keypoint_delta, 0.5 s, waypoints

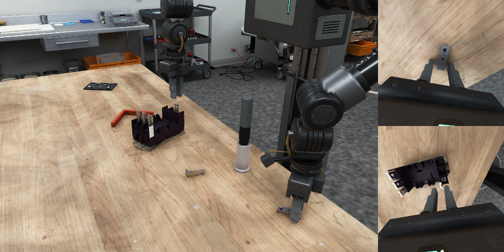R -46 382 1020, -1 100 0, 66 0 75, 18. L 259 523 590, 1 100 0, 48 -1 88, 34. Base. Camera 540, 0 44 90, 100 1 0

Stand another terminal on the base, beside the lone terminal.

R499500501501500499501500498 L500505501484500469516500529 B500500501
